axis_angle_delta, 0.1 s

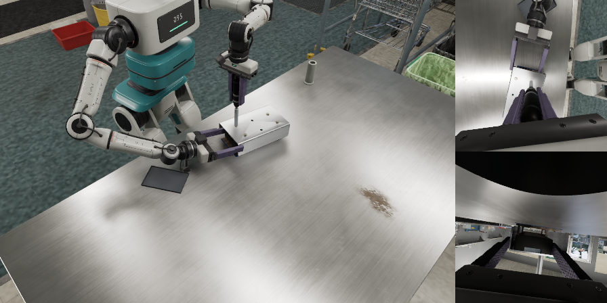R 461 -100 811, 42 89 -18, -90 43 0, 108. L 444 -48 962, 0 0 -100, -100 5 0, 30. Base. Camera 1008 -952 1745, -39 59 -70, 83 56 1

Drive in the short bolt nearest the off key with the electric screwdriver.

right position: 0.0 0.0 0.0; gripper: 9.8
left position: 0.0 0.1 -0.2; rotation: 0.99 -0.15 0.08 0.3; gripper: 1.4
base: 0.0 0.0 0.0
